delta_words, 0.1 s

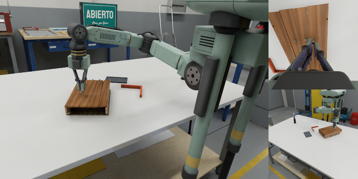R -230 349 804, 0 100 0, -100 0 3, 6. Base. Camera 460, 2 40 92, 100 -5 0

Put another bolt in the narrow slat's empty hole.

R left 4 down 9 near 5 tipaway 0 open 1 B500500500
